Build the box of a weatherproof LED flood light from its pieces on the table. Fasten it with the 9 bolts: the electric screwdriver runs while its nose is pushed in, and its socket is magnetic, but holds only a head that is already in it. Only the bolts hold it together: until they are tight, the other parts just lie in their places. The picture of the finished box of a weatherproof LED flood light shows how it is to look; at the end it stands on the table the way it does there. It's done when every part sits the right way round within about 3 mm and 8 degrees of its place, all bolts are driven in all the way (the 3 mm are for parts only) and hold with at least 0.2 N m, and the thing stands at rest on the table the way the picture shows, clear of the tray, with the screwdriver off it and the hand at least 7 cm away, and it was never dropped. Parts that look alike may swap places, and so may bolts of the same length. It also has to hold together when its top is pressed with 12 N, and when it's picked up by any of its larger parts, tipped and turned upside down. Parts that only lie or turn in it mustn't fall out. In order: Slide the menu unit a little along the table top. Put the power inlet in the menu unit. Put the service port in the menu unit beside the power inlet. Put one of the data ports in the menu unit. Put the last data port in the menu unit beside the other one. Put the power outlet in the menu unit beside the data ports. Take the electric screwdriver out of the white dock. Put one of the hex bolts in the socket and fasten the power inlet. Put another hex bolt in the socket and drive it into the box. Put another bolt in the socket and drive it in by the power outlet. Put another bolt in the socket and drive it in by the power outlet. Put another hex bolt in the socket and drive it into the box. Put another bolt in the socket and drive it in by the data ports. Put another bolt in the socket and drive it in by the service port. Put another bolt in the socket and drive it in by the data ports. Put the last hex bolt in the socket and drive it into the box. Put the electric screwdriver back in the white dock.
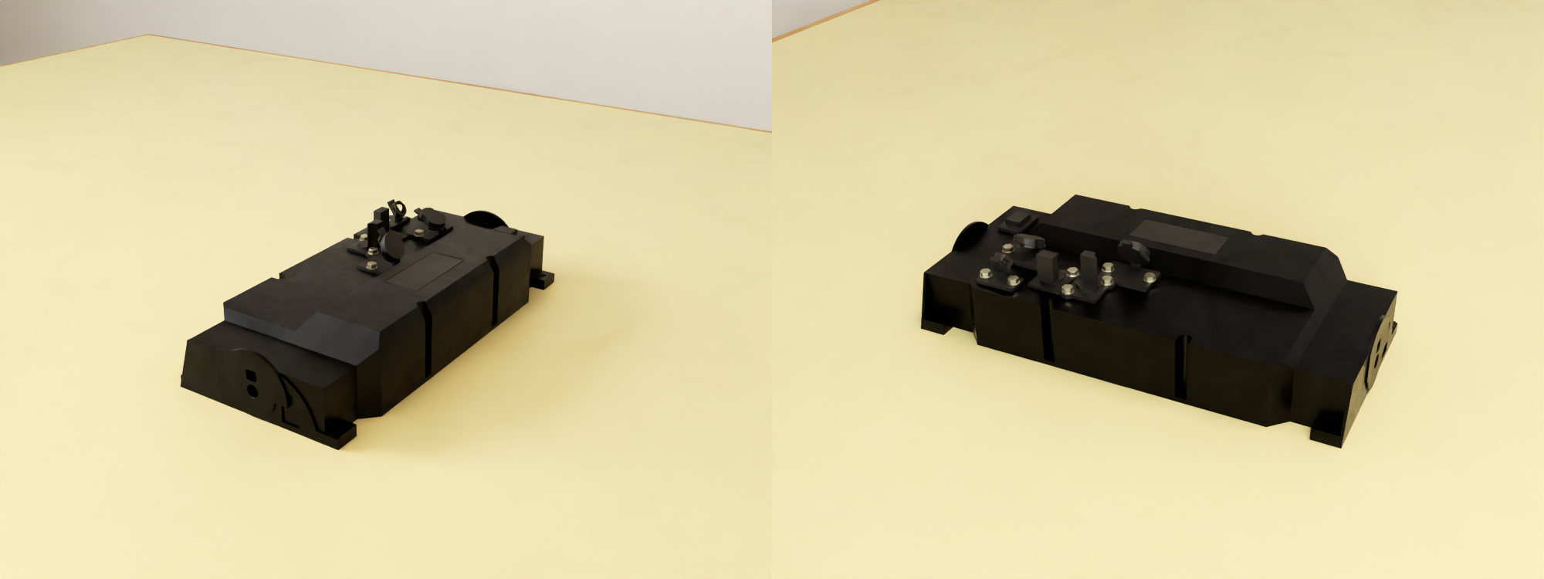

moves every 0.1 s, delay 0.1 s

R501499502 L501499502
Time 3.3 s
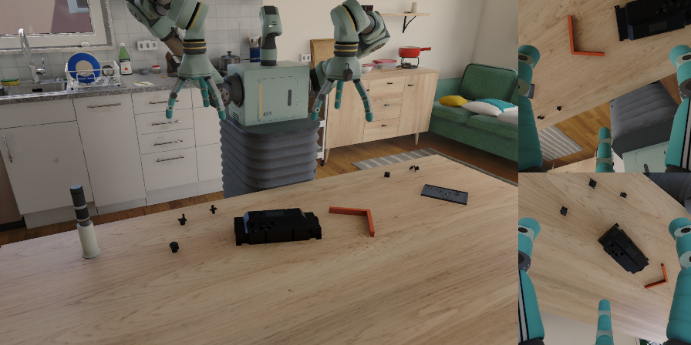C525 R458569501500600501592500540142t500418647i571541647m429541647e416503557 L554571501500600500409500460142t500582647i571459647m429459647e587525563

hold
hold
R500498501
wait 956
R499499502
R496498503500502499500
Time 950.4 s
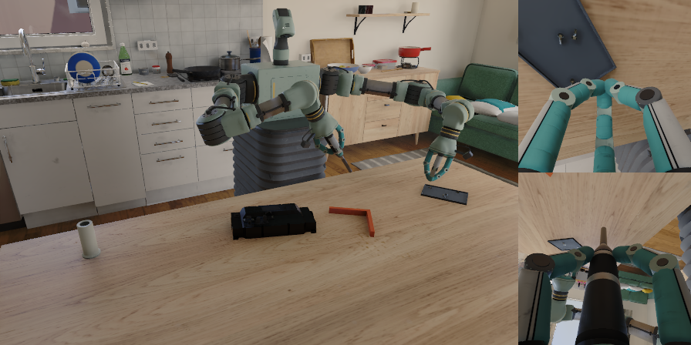C525 R563612539552582523480485597023t500479646i517508645m483508645e465586518 L653645553474596488453477415000t500507647i504497646m496497646e660587631

L457497502512454513500
L458496502513454513500
L457495502514454513500
L457495503515455514500
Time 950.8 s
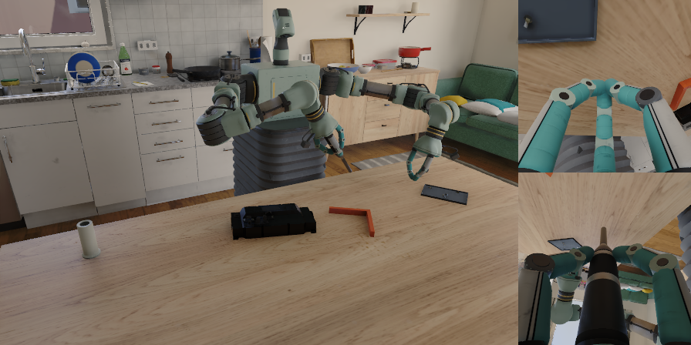C525 R563612539552582523480485597023t500479646i517508645m483508645e465586518 L636644553467593485514489402000t500507647i504497646m496497646e660591633

L456496502516456514500
L457496502517456515500
L457497502517456515500
L458497502518456515500
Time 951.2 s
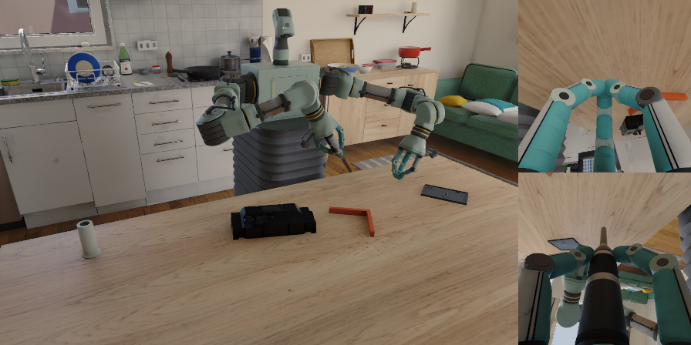C525 R563612539552582523480485597023t500479646i517508645m483508645e465586518 L622643554461590483562512423000t500507647i504497646m496497646e659596633

L458498502519457516500
L458498502520457516500
L457498501520458516500
L458497501520459516500
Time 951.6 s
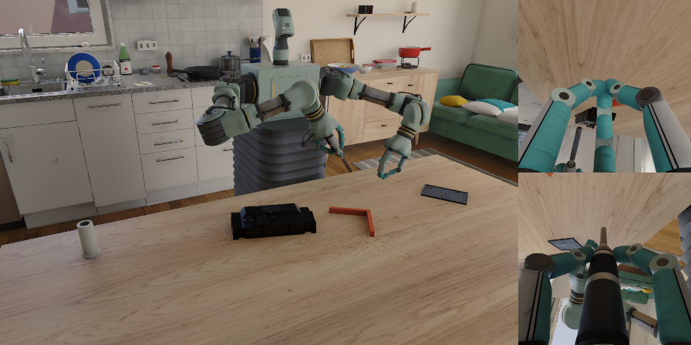C525 R563612539552582523480485597023t500479646i517508645m483508645e465586518 L607643554454587480587538468000t500507647i504497646m496497646e657602632

L459496501520462516500
L462496500518467514500
L465496497513476510500
L470497494508485507500
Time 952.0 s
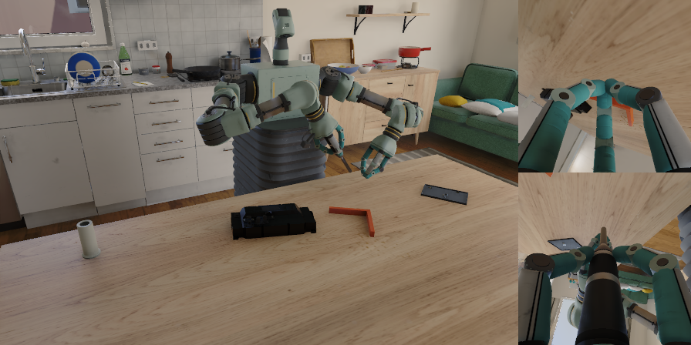C525 R563612539552582523480485597023t500479646i517508645m483508645e465586518 L593642554448583477581556518000t500507647i504497646m496497646e654609629

L477499494504493503500
L485499495
hold
hold
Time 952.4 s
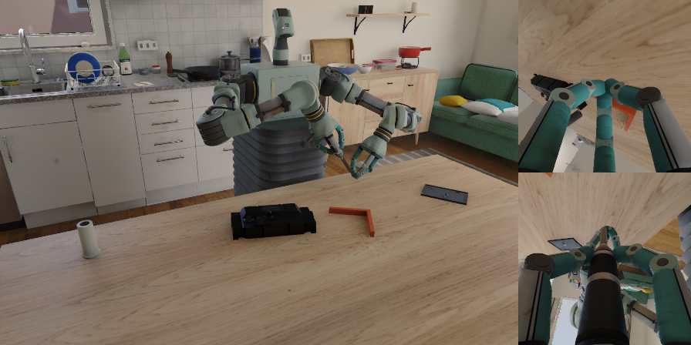C525 R563612539552582523480485597023t500479646i517508645m483508645e465586518 L585642552447582477575558533000t500507647i504497646m496497646e651612624

L499499501
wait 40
R500499502
R501500504500501500500
R503502508502503501500
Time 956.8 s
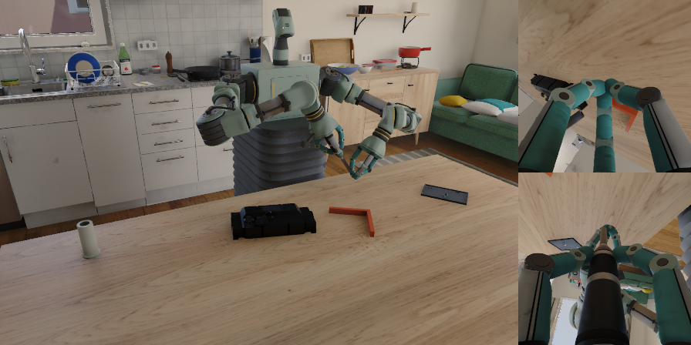C525 R563612539552582523480485597023t500479646i517508645m483508645e465586518 L584642552447582477575558533000t500507647i504497646m496497646e651612623

R504503512503505501500
R505503513504506501500
R505503513503505501500
R504502511503504501500
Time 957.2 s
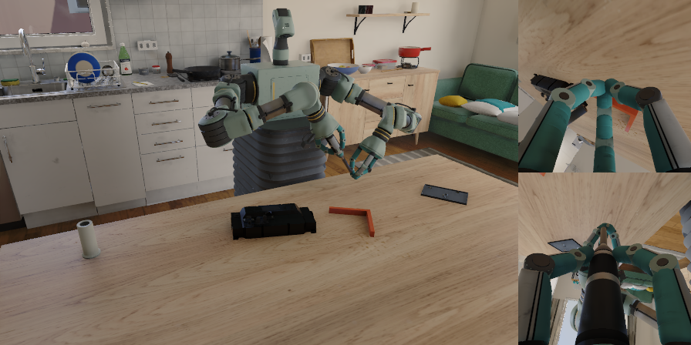C525 R564614542553582523484483597023t500479646i517508645m483508645e467587518 L584642552447582477575558533000t500507647i504497646m496497646e651612623

R503502508502503501500
hold
hold
hold
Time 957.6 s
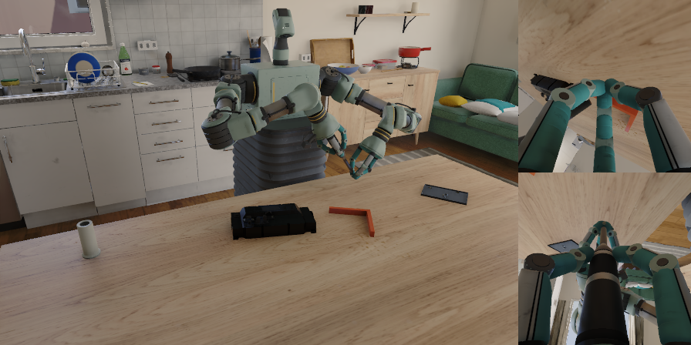C525 R566615544553582523489480597023t500479646i517508645m483508645e469589518 L584642552447582477575558533000t500507647i504497646m496497646e651612623

hold
hold
hold
hold
R499498501
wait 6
R498499501
R496501500
R495503500
R495503499
R497503500
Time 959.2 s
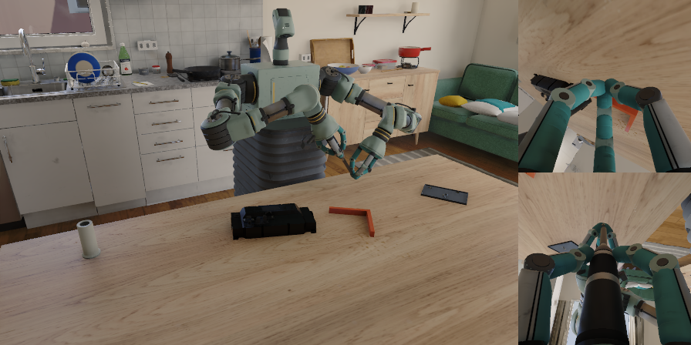C525 R565616544553582523489480597023t500479646i517508645m483508645e468589518 L584642552447582477575558533000t500507647i504497646m496497646e651612623

hold
R499501501
hold
hold
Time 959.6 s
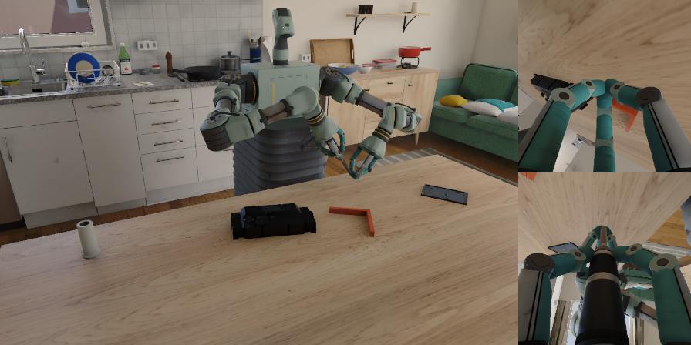C525 R565617544553582523489480597023t500479646i517508645m483508645e468590518 L584642552447582477575558533000t500507647i504497646m496497646e651612623

R499498501
hold
Ri478483485
hold
hold
hold
R499497500
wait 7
R500500501
R501501501
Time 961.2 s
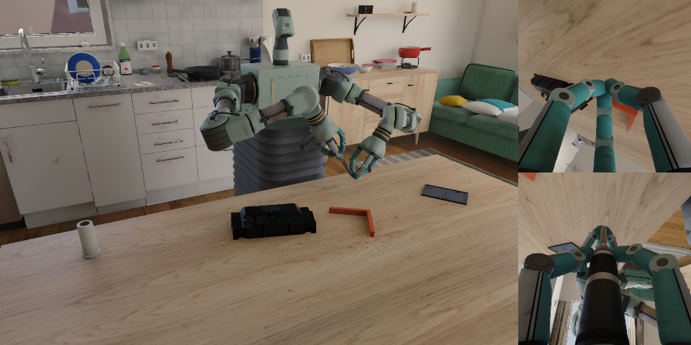C525 R565617544553582523489480597023t500478646i517508645m483508645e468590518 L584642552447582477575558533000t500507647i504497646m496497646e651612623

R501502501
hold
hold
R500498501
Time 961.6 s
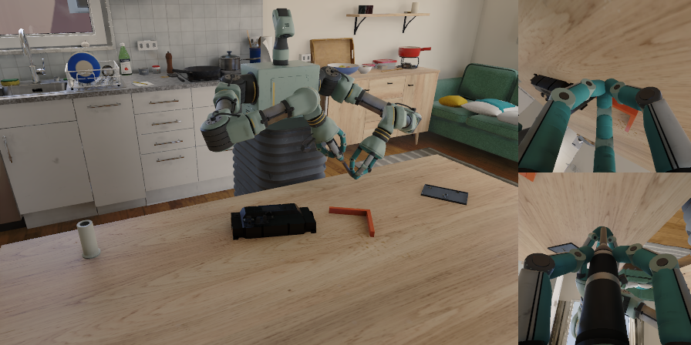C525 R565618544553582523489480597023t500478646i517508645m483508645e468590518 L584642552447582477575558533000t500507647i504497646m496497646e651612623

hold
R500497501
R499497502
R499498503
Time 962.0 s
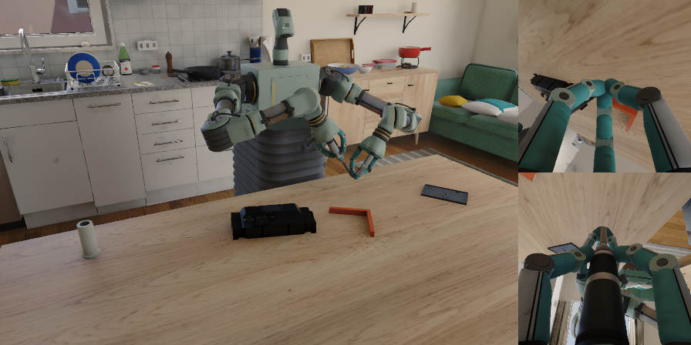C525 R565618544552582523489480597023t500478646i517508645m483508645e468590518 L584642552447582477575558533000t500507647i504497646m496497646e651612623

R498499503
hold
R498500500t500524487
hold
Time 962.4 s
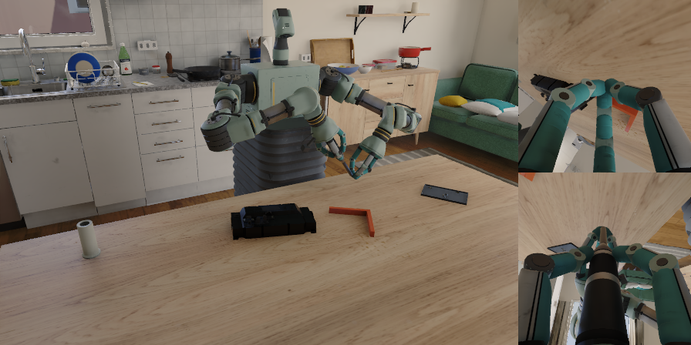C525 R565618544552582523489480597023t500478646i517508645m483508645e468590518 L584642552447582477575558533000t500507647i504497646m496497646e651612623

R499499498
R500498499
R501498500
R502497502
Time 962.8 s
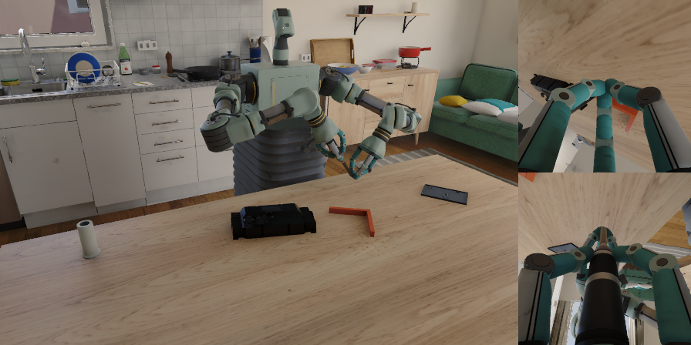C525 R565618544553582523489480597023t500478646i517508645m483508645e468591518 L584642552447582477575558533000t500507647i504497646m496497646e651612623

R501498502
R499499502
Ri478484484
R499500502
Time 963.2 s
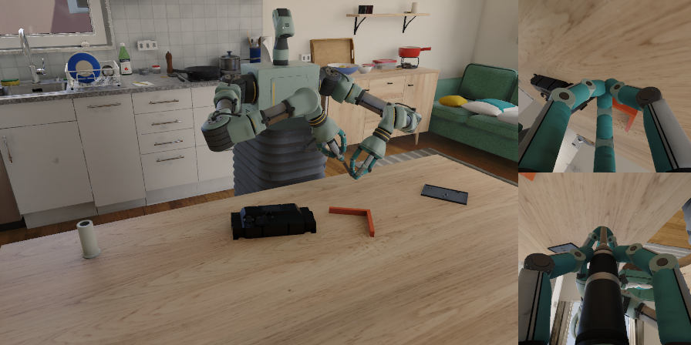C525 R565618544552582523489480597023t500478646i517508645m483508645e469590518 L584642552447582477575558533000t500507647i504497646m496497646e651612623

hold
hold
hold
hold
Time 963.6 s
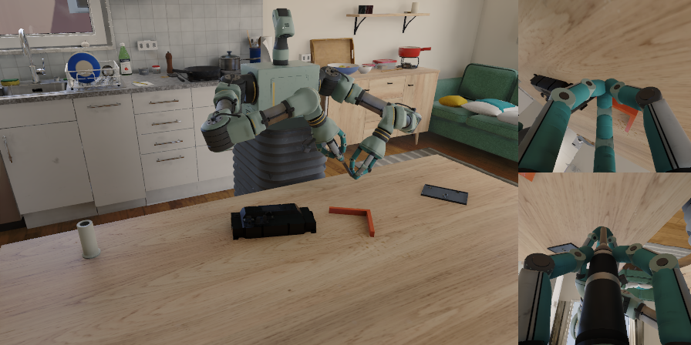C525 R565619544552582523489480597023t500478646i517508645m483508645e469591518 L584642552447582477575558533000t500507647i504497646m496497646e651612623

hold
Rm521481484
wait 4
R500499501
R500498501
R499497501
R497495500
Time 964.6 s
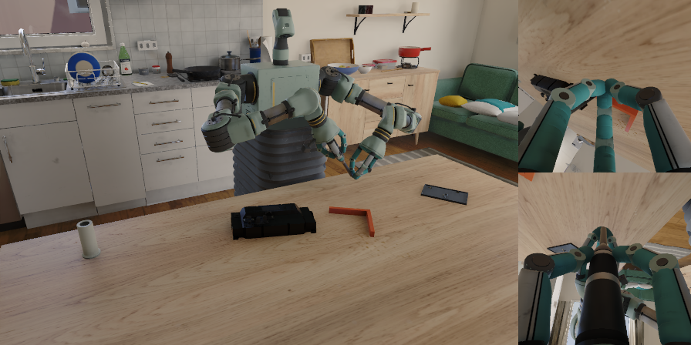C525 R566619544552582523489480597023t500478646i517508645m483508645e469591518 L584642552447582477575558533000t500507647i504497646m496497646e651612623

R495492499m521482484
R494489497
R493487495
R493486492
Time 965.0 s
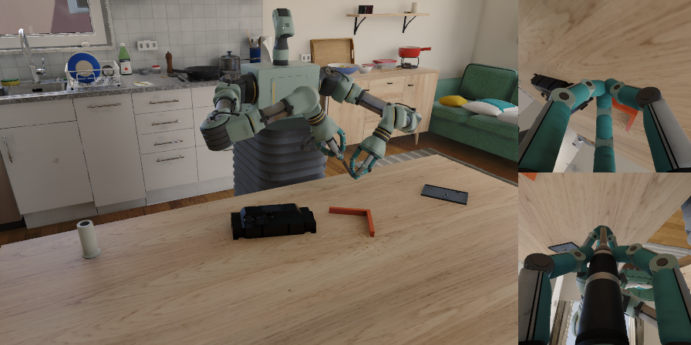C525 R564616544553582523489480597023t500478646i517508645m483508645e468590518 L584642552447582477575558533000t500507647i504497646m496497646e651612623

R493485488501501500500
R494486488
R495489491
R496493495
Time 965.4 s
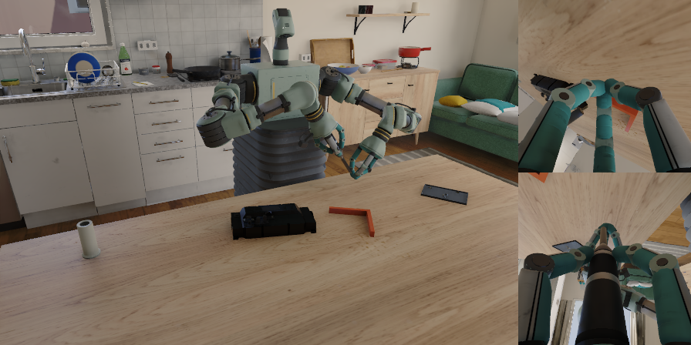C525 R563613540553582524489479597023t500478646i517508645m483508645e466587518 L584642552447582477575558533000t500507647i504497646m496497646e651612623

hold
hold
hold
hold
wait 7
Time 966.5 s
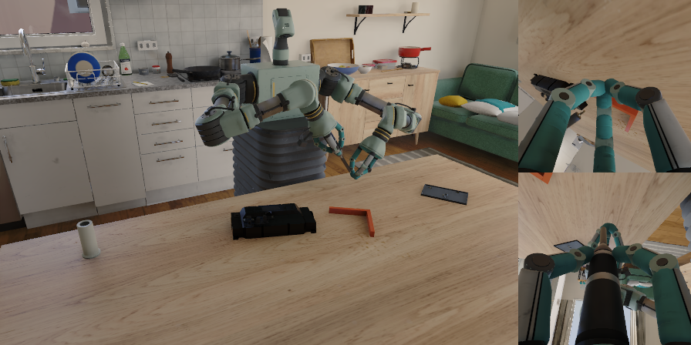C525 R562611539553582524489479597023t500478646i517508645m483508645e465586518 L584642552447582477575558533000t500507647i504497646m496497646e651612623

hold
hold
hold
hold
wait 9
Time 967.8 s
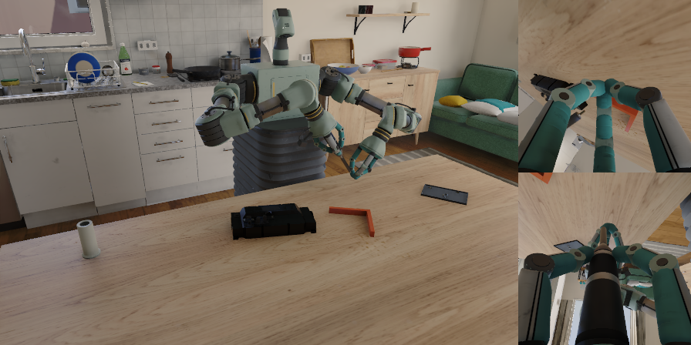C525 R562611539553582524489479597023t500478646i517508645m483508645e465586518 L584642552447582477575558533000t500507647i504497646m496497646e651612623

hold
hold
hold
hold
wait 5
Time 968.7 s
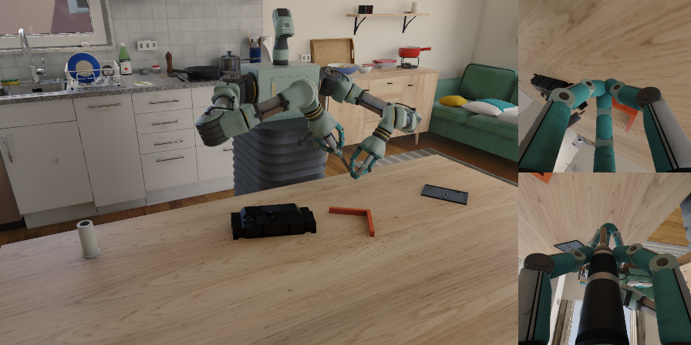C525 R562611539553582524489479597023t500478646i517508645m483508645e465586518 L584642552447582477575558533000t500507647i504497646m496497646e651612623

hold
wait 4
R499497501 Lm519512486
R497493499 Lt500488493i487508491m513508491
R493490496499501502500 Lt500497497i497502497m503502497
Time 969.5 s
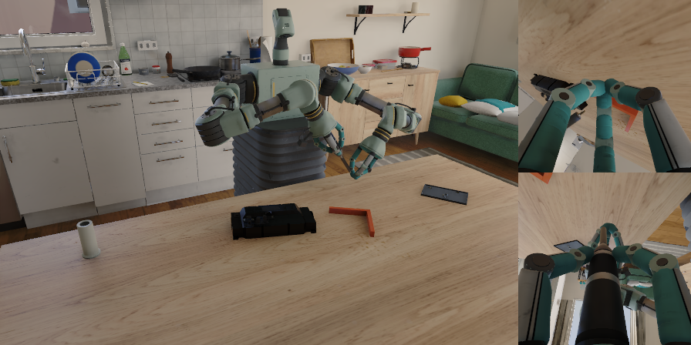C525 R562611539553582524489479597023t500478646i517508645m483508645e465586518 L584642552447582477575558533000t500507647i504497646m496497646e651612623

R483489488499502506500 Lt500503499i504499500m496498500
R474490481498503509500 Li504498500m496498500
R464494473498505513500 L498498500500501501500
R458497468497506515500 L495497498498503501500i502499501
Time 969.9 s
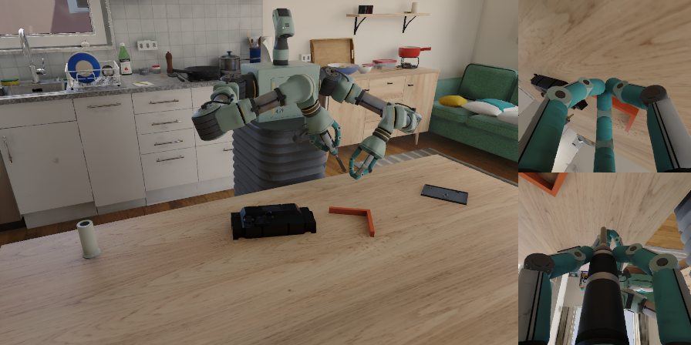C525 R556609534547585521493479598023t500478646i517508645m483508645e462582518 L584642552447582477575558533002t500510646i507496646m493495646e651612623

R455499466496507516500 L489494492495508503500
R454499464496507516500 L481490484490514504500t500504500i504498500m496498500
R454499464496507516500 L472485474484521507500
R454499463496507516500 L465482467479527509500t500505500i504498500m495498500
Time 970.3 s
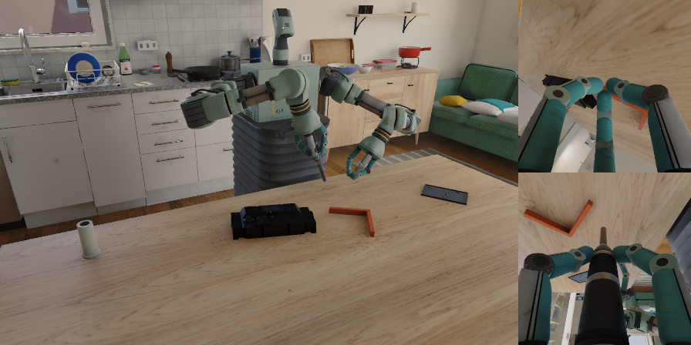C525 R540609522532594515505483598023t500478646i517508645m483508645e455574519 L580640549441578477575563521007t500512646i510494646m491494646e650613621

R454499463495507516500 L462479462474529510500t500504500i504498500m496498500
R453498464494507516500 L462478461472529511500t500505500i505497500m495497500
R454499464494507516500 L462477461470527511500t500505500i505497500m495497500
R455499465494507516500 L461478462468525512500t500505500i505497500m495497500
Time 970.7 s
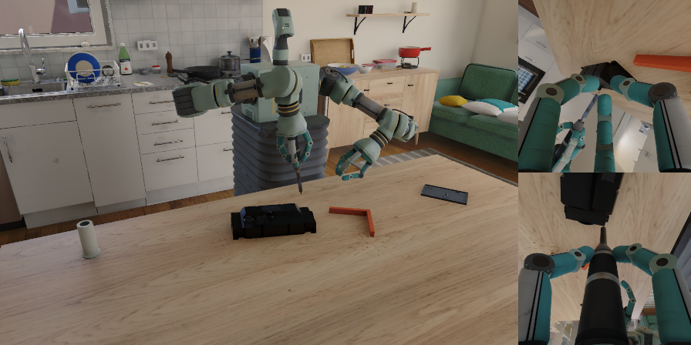C525 R524610509515599507515490598023t500478646i517508645m483508645e449566521 L567633535425563479567571476018t500517646i514492646m486492646e642616609

R458501466494507515500 L460479462466523512500t500506500i505497500m495497500
R462503469494506513500 L459481463465521512500t500505500i505497500m495497500
R472508477495505510500 L459480463464519512500t500506500i506497500m494497500
R481511486497503507500 L459480464463517512500t500505500
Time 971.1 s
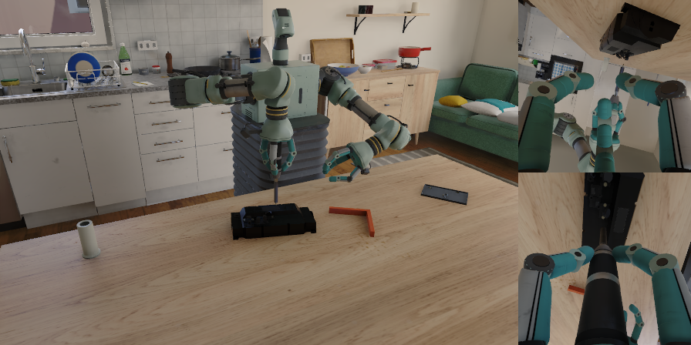C525 R511611498500600501523499597023t500478646i517508645m483508645e445560523 L554626523413546481547563438029t500523646i519489646m481489646e631619597

R491511495 L459479463462515512500t500506500i506497500m494497500
R497508499 L459478463462513513500t500505500
R500504502 L461479464462510512500t500507500i507496500m493496500
R501501502 L464480468465507512500
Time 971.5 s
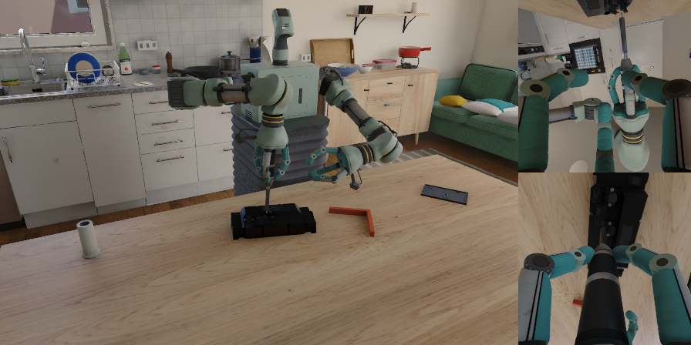C525 R506615493494600499526502597023t500478646i517508645m483508645e444561523 L538618509404522484522530407044t500530646i526485646m474485646e615622586

L472484475472504509500
L481488483480502507500
L490493492
hold
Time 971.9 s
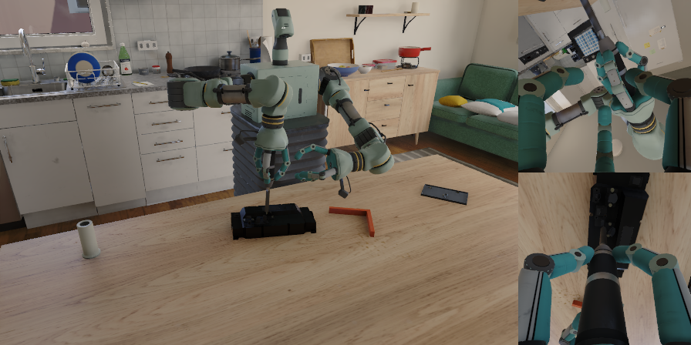C525 R506616494494600499526503597023t500478646i517508645m483508645e445561523 L529613500401506485515501401054t500535646i530483646m469483646e601620578

hold
L501498502499500500500
hold
hold
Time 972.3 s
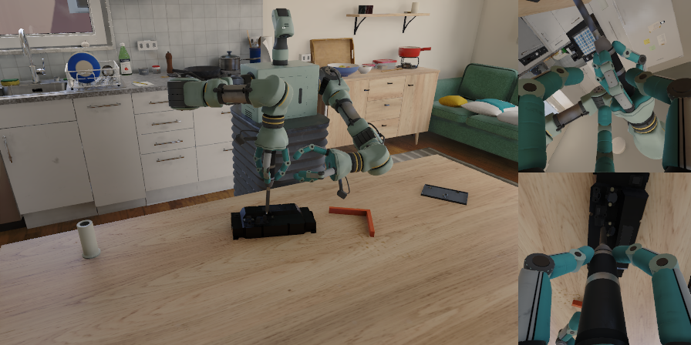C525 R506615494494600499526503597023t500478646i517508645m483508645e445561523 L528612499401505485515499401054t500535646i531483646m469483646e600620577

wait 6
Rm522483484
hold
hold
hold
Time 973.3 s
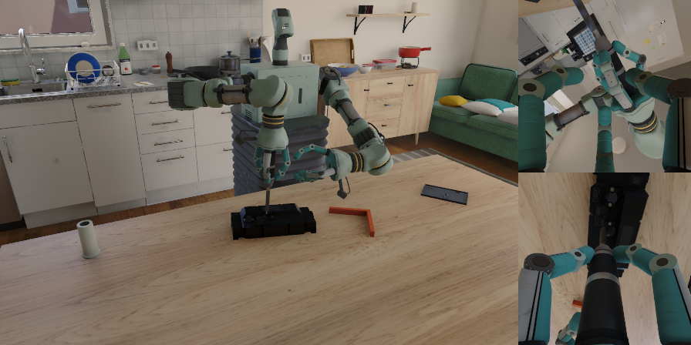C525 R506616494494600499526503597023t500478646i517508645m483508645e445561523 L528612499401505485515499401054t500535646i531483646m469483646e600620577

hold
hold
hold
hold
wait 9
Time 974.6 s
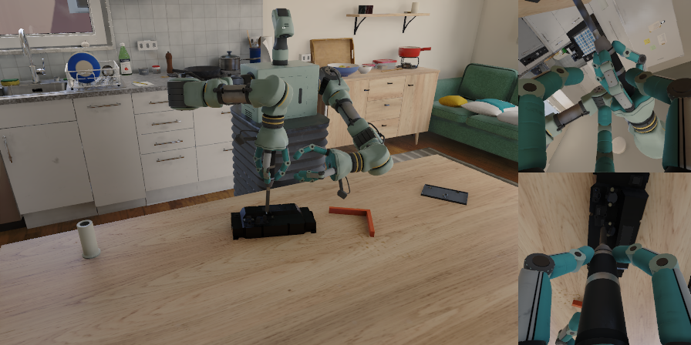C525 R506616494494600499526503597023t500478646i517508645m483508645e445561523 L528612499401505485515499401054t500535646i531483646m469483646e600620577

hold
hold
hold
hold
hold
Ri478485485
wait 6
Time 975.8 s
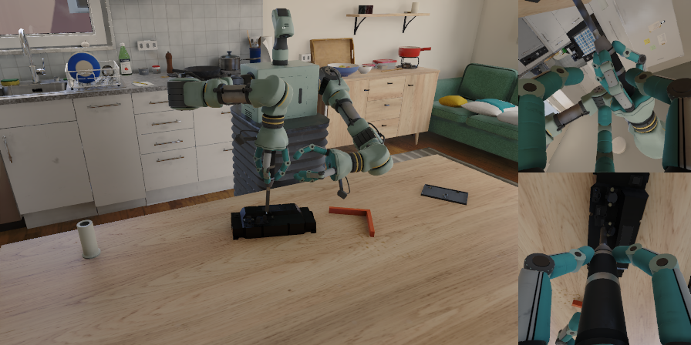C525 R506616494494600499526503597023t500478646i517508645m483508645e445561523 L528612499401505485515499401054t500535646i531483646m469483646e600620577

hold
hold
hold
hold
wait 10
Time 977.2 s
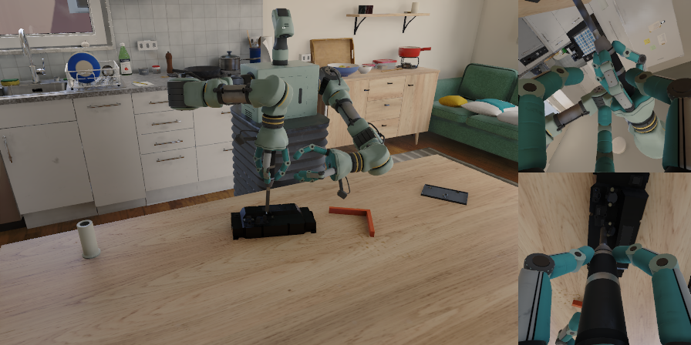C525 R506616494494600499526503597023t500478646i517508645m483508645e445561523 L528612499401505485515499401054t500535646i531483646m469483646e600620577

hold
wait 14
Rt499524486
Rt499524486
R502500502
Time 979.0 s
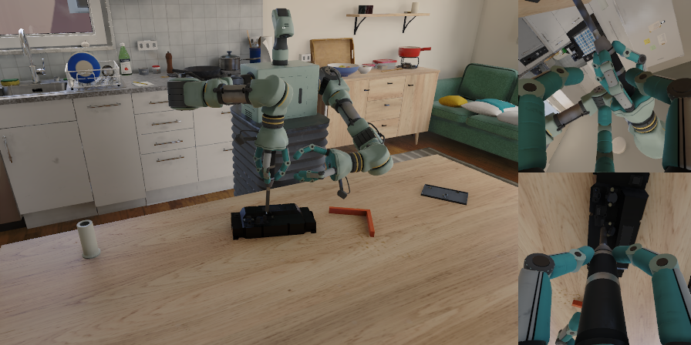C525 R506616494494600499526503597023t500478646i517508645m483508645e445561523 L528612499401505485515499401054t500535646i531483646m469483646e600620577

R503502503t499524487
R503504503t499524487
R502504503t499524487
R501505502t499524487
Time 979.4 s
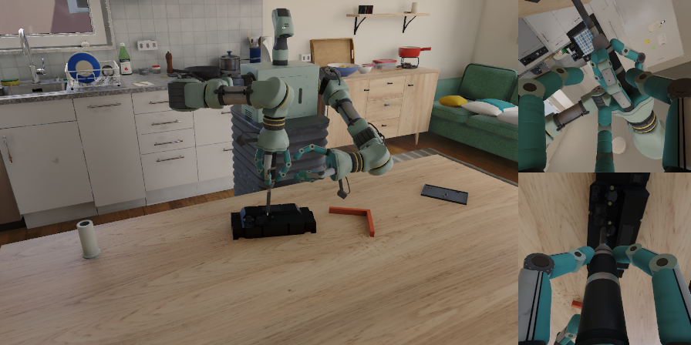C525 R506617494494600499526503597023t500478645i517508645m483508645e445562523 L528612499401505485515499401054t500535646i531483646m469483646e600620577

R500505502t499524487
R500505501t499524487
R500503501t499524487
R499502501t499524487
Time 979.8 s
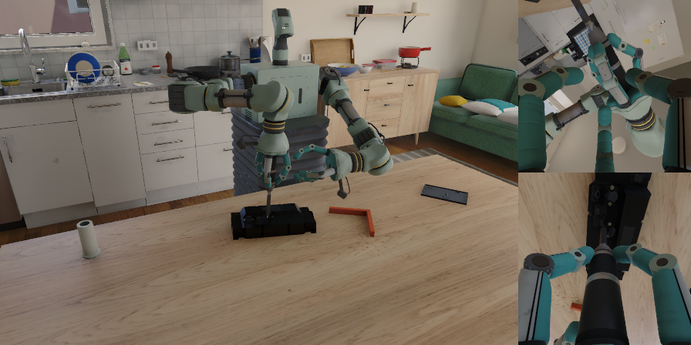C525 R506620494494600499526503597023t500478645i517508645m483508645e445564523 L528612499401505485515499401054t500535646i531483646m469483646e600620577

Rt499524487
R498500502t499524487
Rt499524487
Rt499524487
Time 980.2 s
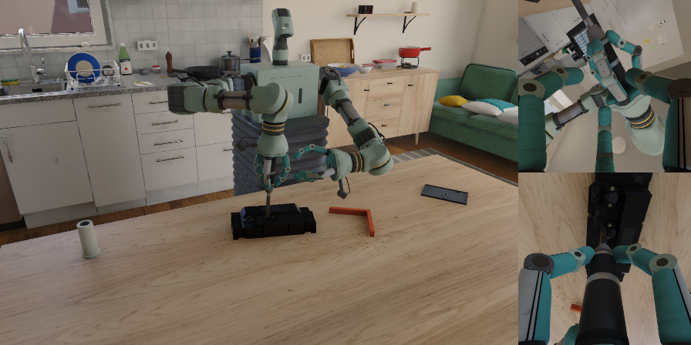C525 R506621494494600499526503597023t500478645i517508645m483508645e444564523 L528612499401505485515499401054t500535646i531483646m469483646e600620577

Rt499524487
R501497501t499524487
Rt499524487
Rt499524487
Rt499524487
Rt499524487i478484484
R501497501t499524487
R501496501t499524487
Rt499524487
Rt499524487
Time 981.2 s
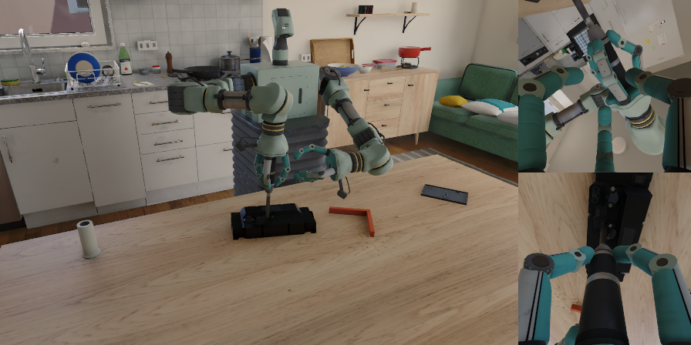C525 R506620494494600499526503597023t500478645i517508645m483508645e444564523 L528612499401505485515499401054t500535646i531483646m469483646e600620577

Rt499524487
Rt499524487
Rt499524487
Rt499524487
R501498502t499524487
R501500502t499524487
R501503501t499524487
R501503501t499524487
R501502501t499524487
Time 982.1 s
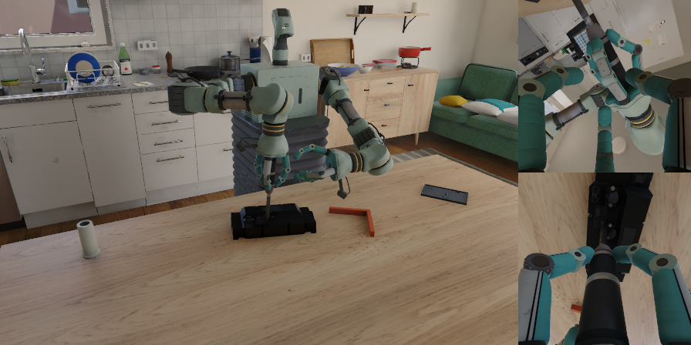C525 R506621494494600499526503597023t500478645i517508645m483508645e445564523 L528612499401505485515499401054t500535646i531483646m469483646e600620577

R500500502t499524487
R500500502t499524487
Rt499524487
R500500502t499524487
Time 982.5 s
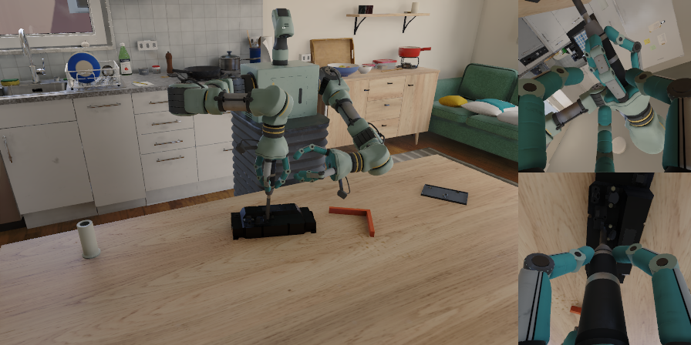C525 R506622494494600499526503597023t500478645i517508645m483508645e444565523 L528612499401505485515499401054t500535646i531483646m469483646e600620577

Rt499524487
R500501501t499524487
R500498501t499524487
Rt499524487
Rt499524487m523483484
Rt499524487
Rt499524487
Rt499524487
